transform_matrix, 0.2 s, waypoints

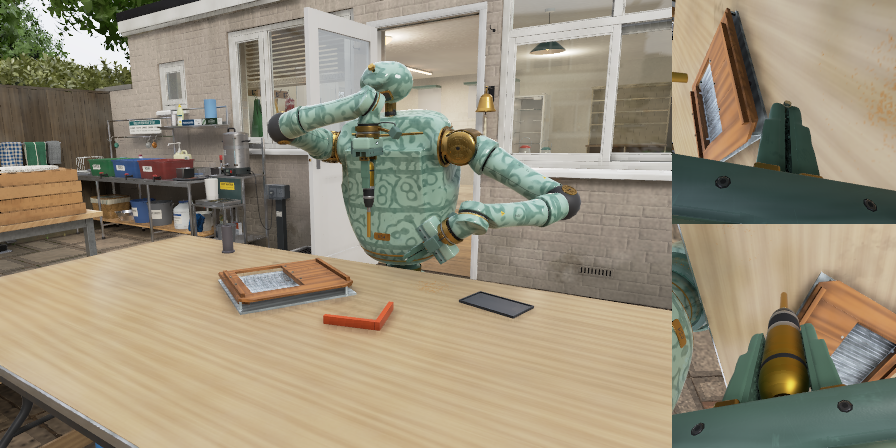R 377 83 1050, -1 0 -100, 98 17 -1, 30. L 354 196 855, -1 -81 -58, -14 58 -81, 2. Base. Camera 1456 730 1182, -80 -56 -19, -57 82 -2
right matrix: -0.174 0.985 -0.005 0.377 0.985 0.174 -0.003 0.083 -0.002 -0.006 -1.000 1.050; gripper: 0.030
left matrix: -0.991 -0.135 -0.011 0.354 -0.070 0.576 -0.815 0.196 0.117 -0.806 -0.580 0.855; gripper: 0.002
base: 0.000 0.000 0.000

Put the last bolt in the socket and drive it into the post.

right matrix: -0.175 0.985 -0.003 0.377 0.985 0.175 -0.002 0.083 -0.001 -0.004 -1.000 1.048; gripper: 0.018
left matrix: -0.919 -0.394 -0.012 0.358 -0.187 0.461 -0.868 0.175 0.348 -0.795 -0.497 0.858; gripper: 0.000
